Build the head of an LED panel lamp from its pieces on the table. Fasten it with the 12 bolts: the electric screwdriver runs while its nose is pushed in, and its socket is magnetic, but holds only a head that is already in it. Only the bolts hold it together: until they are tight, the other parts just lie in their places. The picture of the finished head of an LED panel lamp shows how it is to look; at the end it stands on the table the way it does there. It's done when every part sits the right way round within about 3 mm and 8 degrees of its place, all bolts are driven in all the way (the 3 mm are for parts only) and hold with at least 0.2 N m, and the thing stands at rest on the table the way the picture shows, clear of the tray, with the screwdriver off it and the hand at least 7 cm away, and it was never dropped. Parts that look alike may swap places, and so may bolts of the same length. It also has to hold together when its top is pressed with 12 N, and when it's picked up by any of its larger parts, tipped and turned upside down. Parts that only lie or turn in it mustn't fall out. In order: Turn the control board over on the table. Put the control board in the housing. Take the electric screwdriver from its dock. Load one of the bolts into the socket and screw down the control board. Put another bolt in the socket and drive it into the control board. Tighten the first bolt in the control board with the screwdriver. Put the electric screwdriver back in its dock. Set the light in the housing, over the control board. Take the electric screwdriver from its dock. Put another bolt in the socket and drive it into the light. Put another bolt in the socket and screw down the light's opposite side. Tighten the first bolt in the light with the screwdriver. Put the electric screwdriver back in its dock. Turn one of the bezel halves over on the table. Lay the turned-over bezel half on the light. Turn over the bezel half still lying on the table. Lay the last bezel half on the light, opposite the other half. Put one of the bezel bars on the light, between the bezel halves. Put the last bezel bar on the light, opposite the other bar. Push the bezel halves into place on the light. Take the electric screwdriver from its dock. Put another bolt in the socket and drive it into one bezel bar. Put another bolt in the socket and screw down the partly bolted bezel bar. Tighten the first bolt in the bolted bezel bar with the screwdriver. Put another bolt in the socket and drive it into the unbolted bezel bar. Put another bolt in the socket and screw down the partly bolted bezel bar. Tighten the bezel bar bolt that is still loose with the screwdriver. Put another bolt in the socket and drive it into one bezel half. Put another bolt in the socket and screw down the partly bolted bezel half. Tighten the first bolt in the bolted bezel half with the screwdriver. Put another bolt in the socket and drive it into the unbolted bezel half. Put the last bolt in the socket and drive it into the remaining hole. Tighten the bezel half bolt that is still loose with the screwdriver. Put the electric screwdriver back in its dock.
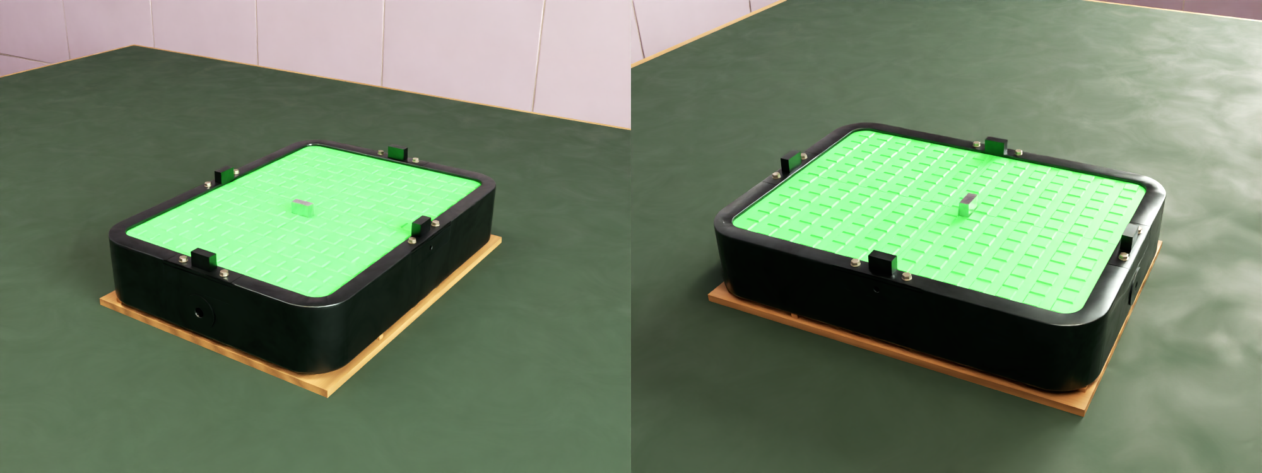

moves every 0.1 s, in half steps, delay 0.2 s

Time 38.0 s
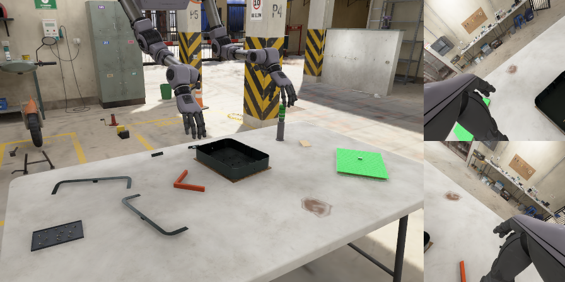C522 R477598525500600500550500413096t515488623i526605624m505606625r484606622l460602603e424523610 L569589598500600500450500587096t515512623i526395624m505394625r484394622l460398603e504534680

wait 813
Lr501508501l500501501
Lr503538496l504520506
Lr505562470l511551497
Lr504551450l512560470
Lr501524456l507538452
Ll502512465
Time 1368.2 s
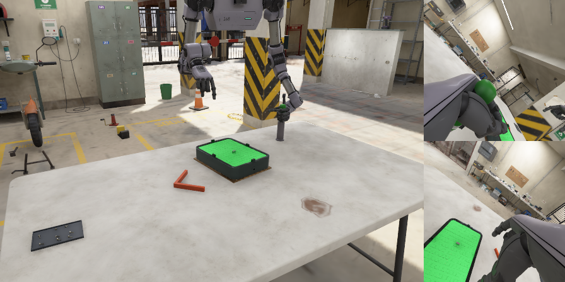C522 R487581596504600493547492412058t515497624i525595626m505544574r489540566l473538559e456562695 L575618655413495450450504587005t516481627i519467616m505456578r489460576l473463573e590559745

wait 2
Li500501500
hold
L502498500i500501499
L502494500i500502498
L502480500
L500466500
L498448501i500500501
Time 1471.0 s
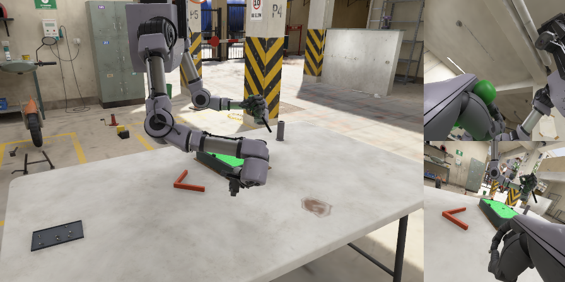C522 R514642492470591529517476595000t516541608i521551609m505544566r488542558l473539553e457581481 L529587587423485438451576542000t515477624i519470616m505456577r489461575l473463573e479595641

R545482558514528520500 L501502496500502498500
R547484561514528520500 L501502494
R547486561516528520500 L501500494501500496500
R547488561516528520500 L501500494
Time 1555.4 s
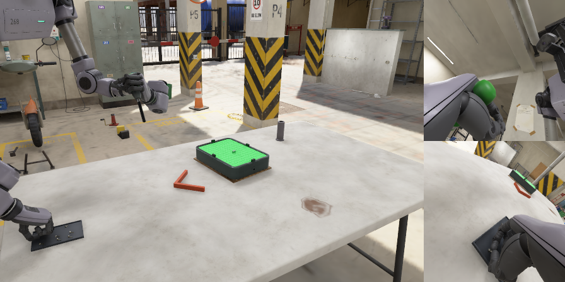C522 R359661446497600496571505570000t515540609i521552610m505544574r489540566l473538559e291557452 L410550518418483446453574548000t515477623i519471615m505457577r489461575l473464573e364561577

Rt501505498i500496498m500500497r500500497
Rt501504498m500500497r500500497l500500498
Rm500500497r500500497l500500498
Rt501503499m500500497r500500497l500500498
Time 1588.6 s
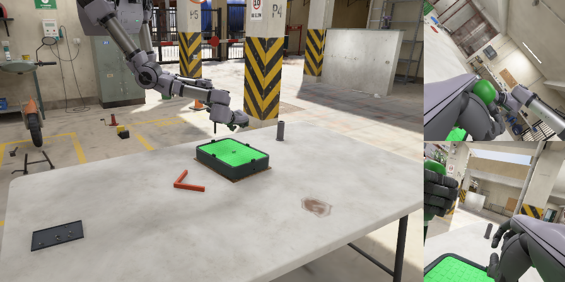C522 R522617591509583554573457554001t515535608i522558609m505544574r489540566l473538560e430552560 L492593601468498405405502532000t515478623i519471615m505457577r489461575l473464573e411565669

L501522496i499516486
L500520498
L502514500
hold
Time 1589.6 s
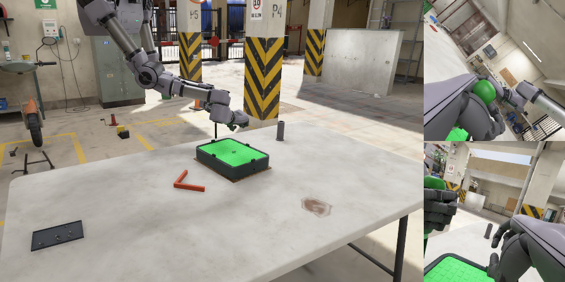C522 R522617591509583554573457554001t515535608i522558609m505544574r489540566l473538560e430552560 L492599601467499406406502533000t515478623i519471615m505457577r489461575l473464573e415564668

hold
L500500500500500500500
hold
hold
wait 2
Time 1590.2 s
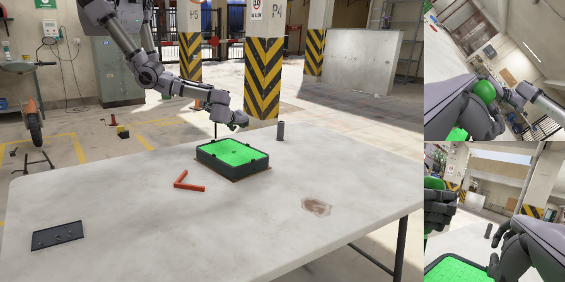C522 R522617591509583554573457554001t515535608i522558609m505544574r489540566l473538560e430552560 L492599601467498406406502533000t515478623i519471615m505457577r489461575l473464573e415564668

hold
hold
hold
hold
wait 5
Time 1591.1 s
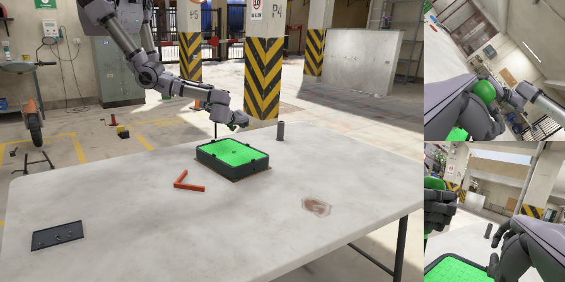C522 R522617591509583554573457554001t515535608i522558609m505544574r489540566l473538560e430552560 L492599601467498406406502533000t515478623i519471615m505457577r489461575l473464573e415564668

hold
hold
hold
hold
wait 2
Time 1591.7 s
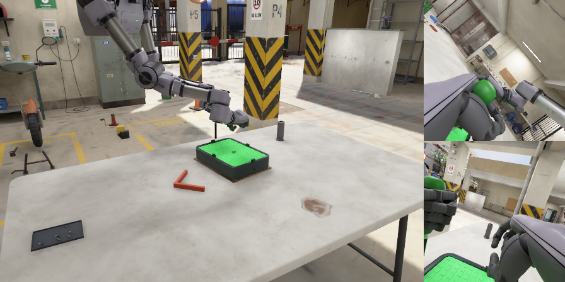C522 R522617591509583554573457554001t515535608i522558609m505544574r489540566l473538560e430552560 L492599601467498406406502533000t515478623i519471615m505457577r489461575l473464573e415564668

hold
hold
hold
hold
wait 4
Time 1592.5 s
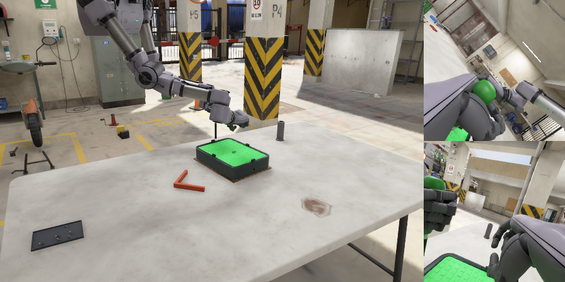C522 R522617591509583554573457554001t515535608i522558609m505544574r489540566l473538560e430552560 L492599601467498406406502533000t515478623i519471615m505457577r489461575l473464573e415564668

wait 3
B501499502
B502498504
B501498504
hold
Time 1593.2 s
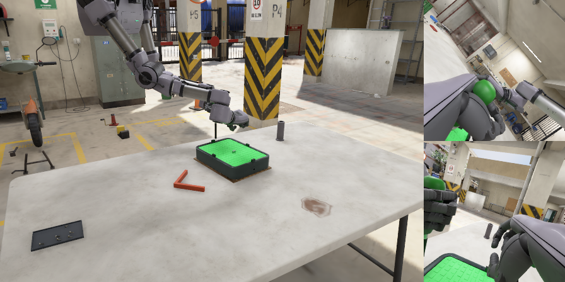C522 R522617591509583555573457554001t515535608i522558609m505544574r489540566l473538560e431552560 L492599601467498405405502533000t515478623i519471615m505457577r489461575l473464573e415564668

hold
hold
hold
hold
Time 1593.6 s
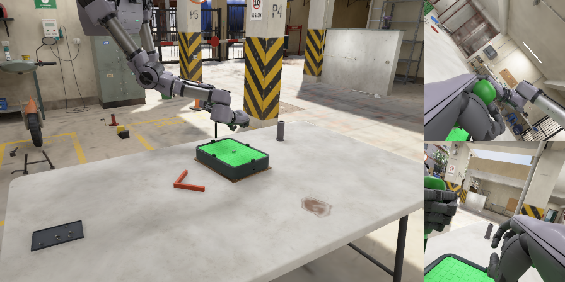C522 R522617591508583555572457554001t515535608i522558609m505544574r489540566l473538560e431552560 L492599601468498405405502532000t515478623i519471615m505457577r489461575l473464573e414564668

hold
Li499516485
hold
hold
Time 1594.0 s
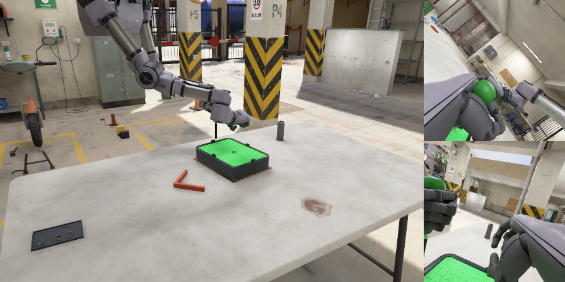C522 R522617591508583555572457554001t515535608i522558609m505544574r489540566l473538560e431552560 L493599601468498405405502532000t515478623i519472615m505457577r489461575l473464573e415564668

hold
Li499516486
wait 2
Li499516486
hold
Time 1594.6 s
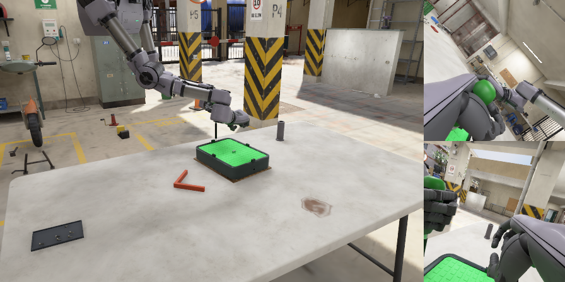C522 R522617591508583555572457554001t515535608i522558609m505544574r489540566l473538560e431552560 L493599601468498405405502532000t515478623i519471615m505457577r489461575l473464573e415564668

hold
hold
hold
hold
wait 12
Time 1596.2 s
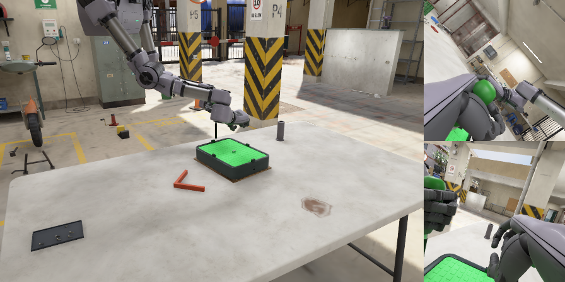C522 R522617591508583555572457554001t515535608i522558609m505544574r489540566l473538560e431552560 L493599601468498405405502532000t515478623i519471615m505457577r489461575l473464573e415564668

hold
hold
hold
hold
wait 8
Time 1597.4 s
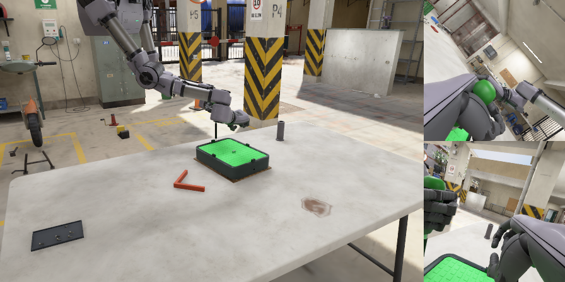C522 R522617591508583555572457554001t515535608i522558609m505544574r489540566l473538560e431552560 L493599601468498405405502532000t515478623i519471615m505457577r489461575l473464573e415564668

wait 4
R500502500 L500502500
R500508500e500508500 L500506500e500508500
R500510500 L500510500
R500510500e500512500 L500508500e498512500
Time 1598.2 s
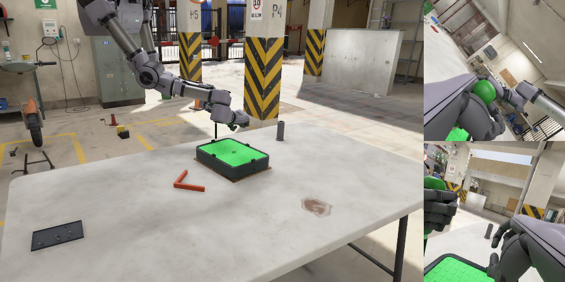C522 R522618591508583555572457554001t515535608i522558609m505544574r489540566l473538560e431553560 L493600601468498405405502532000t515478623i519471615m505457577r489461575l473464573e415565668

hold
hold
hold
hold
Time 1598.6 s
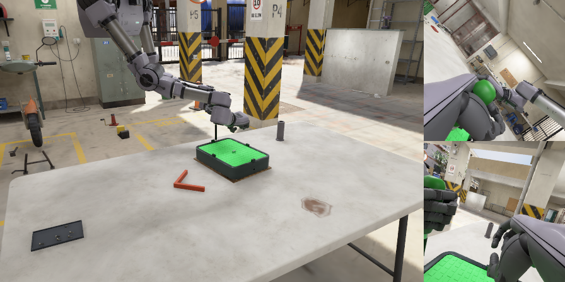C522 R522619591508583555572457554001t515535608i522558609m505544574r489540566l473538560e431554560 L492601601468498405405502532000t515478623i519471615m505457577r489461575l473464573e414566668

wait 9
Li499516485
hold
hold
Li499516486
hold
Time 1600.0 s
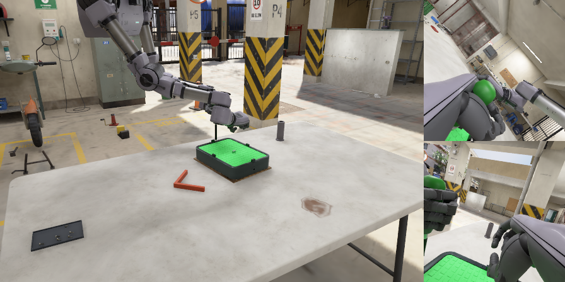C522 R522619591508583555572457554001t515535608i522558609m505544574r489540566l473538560e431554560 L492601601468498405405502532000t515478623i519471615m505457577r489461575l473464573e414566668

hold
Li499516486
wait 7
B500499501
B500499502
hold
hold
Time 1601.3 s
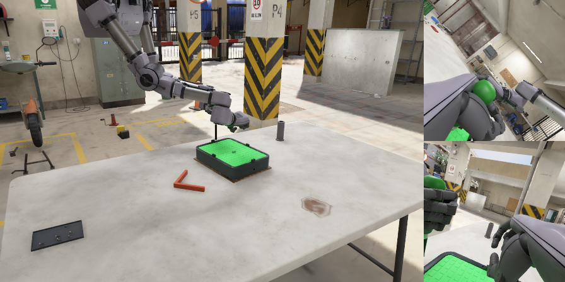C522 R522619591508583555572457555001t515535608i522558609m505544574r489540566l473538560e431554560 L492601601468498405405502532000t515478623i519471615m505457577r489461575l473464573e414566667

hold
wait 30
R500502500 L500502500
R500506500e500506500 L500506500e500506500
R500508500 L500506500
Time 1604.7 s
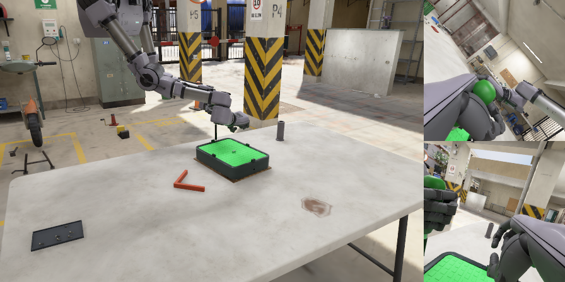C522 R522619591508583555572457555001t515535608i522558609m505544574r489540566l473538560e431554560 L492601601468498405405502532000t515478623i519472615m505457577r489461575l473464573e414566667

hold
hold
hold
hold
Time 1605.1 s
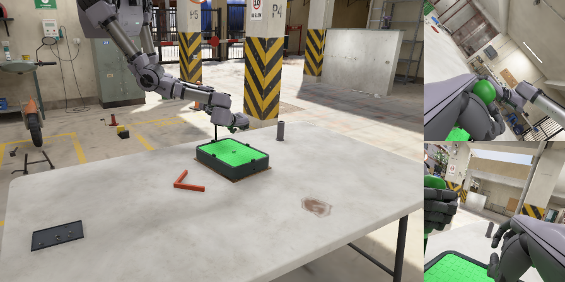C522 R522620592508583555572457555001t515535608i522558609m505544574r489540566l473538560e432555560 L492602601468499405405502532000t515478623i519472615m505457577r489461575l473464573e414567667

Li499516485
Lm500501496
hold
Li499516486
hold
hold
Li499515486
hold
Li499516486
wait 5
R500502500e498508500 L500504500e500508500
R500508500e498514500 L500508500
R500512500 L500512500
hold
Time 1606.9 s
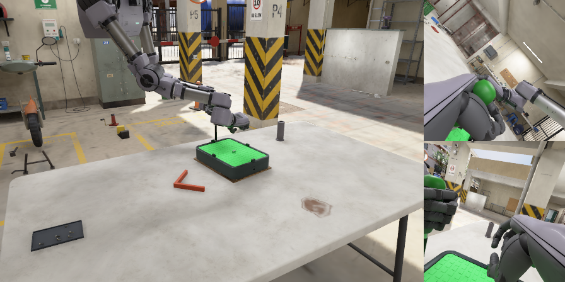C522 R522621591508583555572457555001t515535608i522558609m505544574r489540566l473538560e431556560 L493602601468499405405502532000t515478623i519471615m505457576r489461575l473464573e414568667

hold
hold
hold
hold
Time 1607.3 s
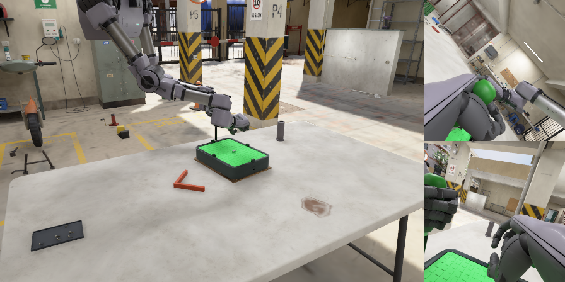C522 R522622591508583555572457555001t515535608i522558609m505544574r489540566l473538560e432556560 L493603601468499405405502532000t515478623i519471615m505457576r489461575l473464573e414568667

hold
hold
hold
hold
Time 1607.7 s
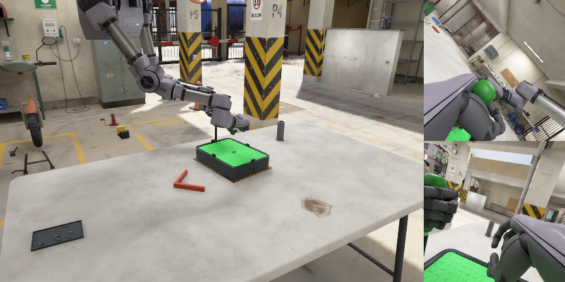C522 R522622591508583555572457555001t515535608i522558609m505544574r489540566l473538560e432556560 L493603601468499405405502532000t515478623i519471615m505457576r489461575l473464573e414568667

hold
hold
Li499515486
hold
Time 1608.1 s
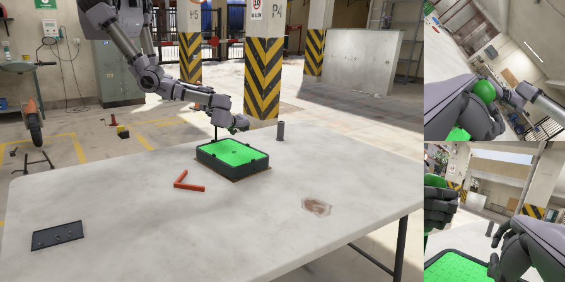C522 R522622591508583555572457555001t515535608i522558609m505544574r489540566l473538560e432556560 L493603601468499405405502532000t515478623i519471615m505457576r489461575l473464573e414568667

Li499516486
hold
hold
hold
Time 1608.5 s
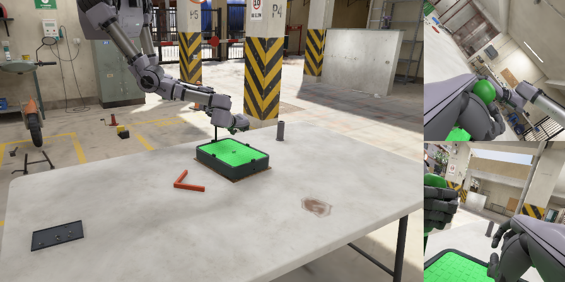C522 R522622591508583555572457555001t515535608i522558609m505544574r489540566l473538560e432556560 L493603601468499405405502532000t515478623i519471615m505457576r489461575l473464573e414568667

hold
hold
L500506502
hold
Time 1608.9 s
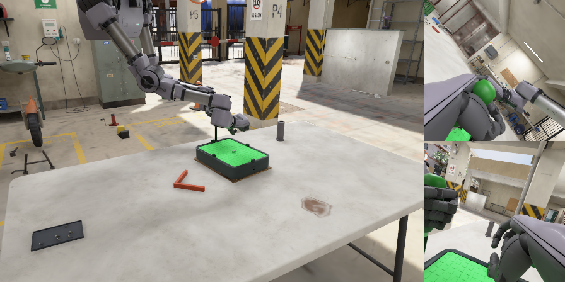C522 R522622591508583555572457555001t515535608i522558609m505544574r489540566l473538560e432556560 L493603601468499405405502532000t515478623i519471615m505457576r489461575l473464573e414568667

hold
hold
hold
L498506501
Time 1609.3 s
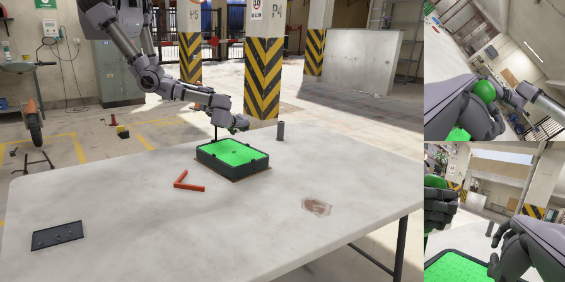C522 R522622591508583555572457555001t515535608i522558609m505544574r489540566l473538560e432556560 L493603601468499405405502532000t515478623i519471615m505457576r489461575l473464573e414568667

hold
hold
hold
hold
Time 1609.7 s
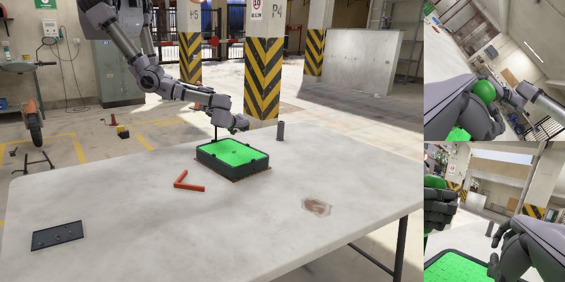C522 R522622591508583555572457555001t515535608i522558609m505544574r489540566l473538560e432556560 L493603601468499405405502532000t515478623i519471615m505457576r489461575l473464573e414568667

Li499515486
hold
Li499516486
L499506504
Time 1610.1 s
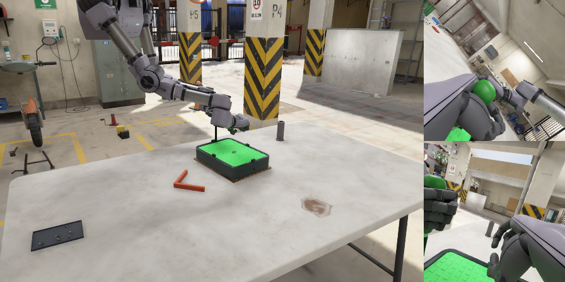C522 R522622591508583555572457555001t515535608i522558609m505544574r489540566l473538560e432556560 L493603601468499405405502532000t515478623i519472615m505457576r489461575l473464573e414568667

hold
hold
hold
hold
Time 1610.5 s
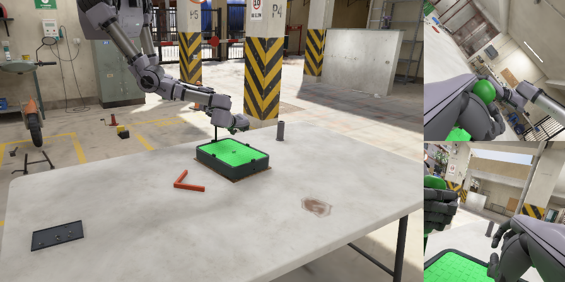C522 R522622591508583555572457555001t515535608i522558609m505544574r489540566l473538560e432556560 L493604601468499405405502532000t515478623i519471615m505457576r489461575l473464573e414568667

hold
L498506501
L498506501
hold
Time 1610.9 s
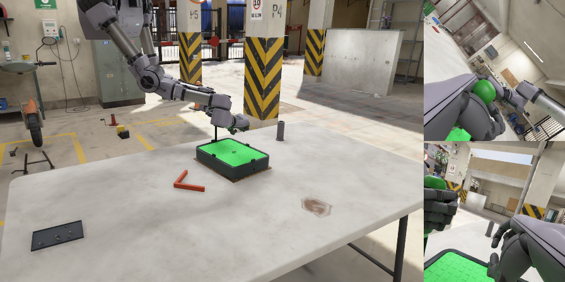C522 R522622591508583555572457555001t515535608i522558609m505544574r489540566l473538560e432556560 L493604601469499405405502531000t515478623i519471615m505457576r489461575l473464573e414568667

hold
hold
hold
hold
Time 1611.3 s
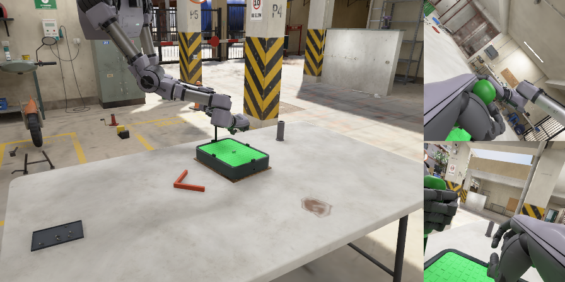C522 R522622591508583555572457555001t515535608i522558609m505544574r489540566l473538560e432556560 L493604601469499405405502531000t515478623i519471615m505457576r489461575l473464573e414568667

hold
Li499515486
hold
Li499516486
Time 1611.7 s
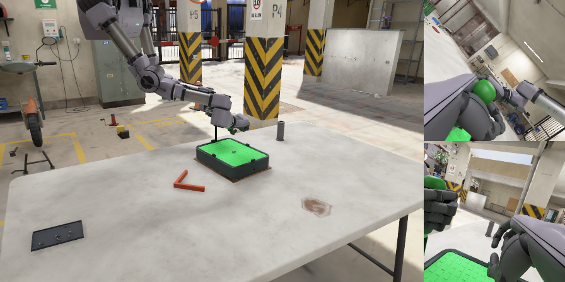C522 R522622591508583555572457555001t515535608i522558609m505544574r489540566l473538560e432556560 L493604601468499405405502532000t515478623i519471615m505457576r489461575l473464573e414568667

hold
hold
Li499515486
hold
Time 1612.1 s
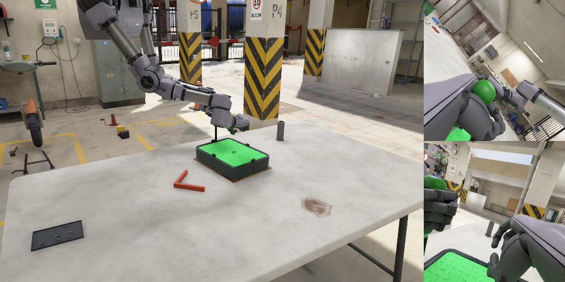C522 R522622591508583555572457555001t515535608i522558609m505544574r489540566l473538560e432556560 L493604601468499405405502532000t515478623i519471615m505457576r489461575l473464573e414568667

R500496500 L500500502
R500484500e498490501 L500490502i499516486e503488503
R500472502e498474501 L498478501e505474503
R500468500e500468500 L500470502e506468501
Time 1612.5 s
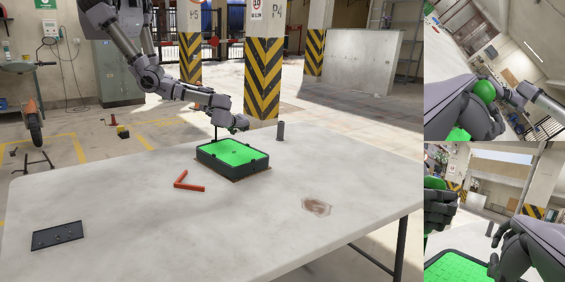C522 R522621591508583555572457555001t515535608i522558609m505544574r489540566l473538560e431556560 L493603601468499405405502532000t515478623i519472615m505457576r489461575l473464573e414568667

R500480500 L502478500i499515486
L500492500
Li499516486
hold
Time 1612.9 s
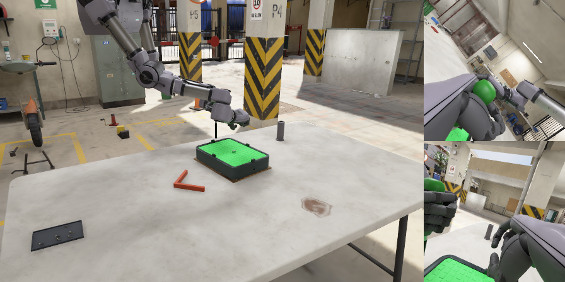C522 R522616591508583555572457555001t515535608i522558609m505544574r489540566l473538560e431552560 L493599601468499405405502532000t515478623i519472615m505457576r489461575l473464573e414564667

hold
Li499515486
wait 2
Li499516486
hold
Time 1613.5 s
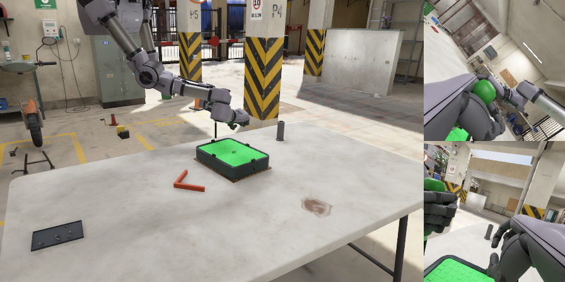C522 R522616591508583555572457555001t515535608i522558609m505544574r489540566l473538560e431552560 L492599601468498405405502532000t515478623i519471615m505457576r489461575l473464573e414564667

hold
Li499515486
hold
Li499516486
hold
hold
Li499515486
hold
hold
Li499516486
hold
hold
Li499515486
hold
hold
Li499516486
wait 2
Li499515486 B496496501
B489487503
B482479504
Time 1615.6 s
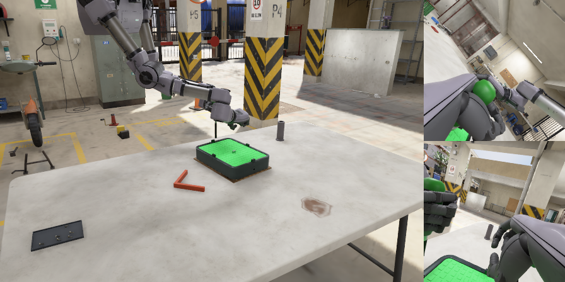C522 R522616592508583555572457555001t515535608i522558609m505544574r489540566l473538560e430552560 L492598601468498405405502532000t515478623i519472615m505457576r489461575l473464573e414564667

L495502495i499516486 B482478504
B489487502
hold
Li499515486
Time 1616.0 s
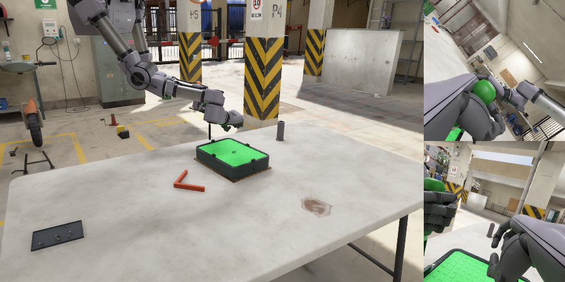C522 R513617585507584554572458555001t515535608i522558609m505544574r489540566l473538560e423552553 L484599594469498405405502531000t515478623i519471615m505457576r489461575l473464573e406564660

R503500503
hold
Li499516486
Lt504482496
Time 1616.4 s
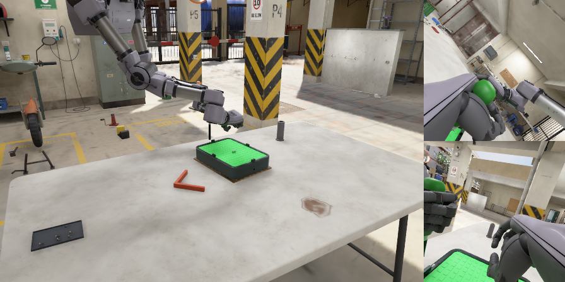C522 R515616586507583555571457555001t515535608i522558609m505544574r489540566l473538560e424552554 L485599595469498405405502531000t515478623i519472614m505457576r489461575l473464573e406564661

hold
Li499515486
hold
hold
Li499516486
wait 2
Li499515486
hold
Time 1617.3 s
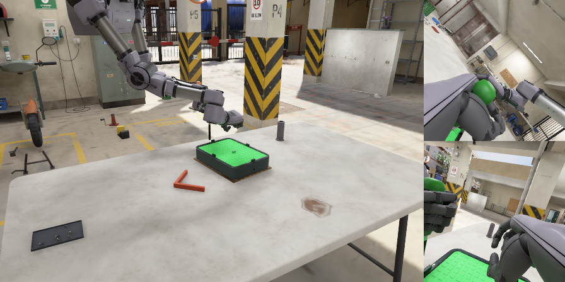C522 R515616586508583555571457555001t515535608i522558609m505544574r489540566l473538560e424552554 L485599595469498405405502531000t515478623i519472615m505457576r489461575l473464573e406564661

hold
Li499516486
hold
hold
Li499515486
hold
hold
Li499516486
hold
hold
Li499515487
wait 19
B500499501
B500498501
hold
hold
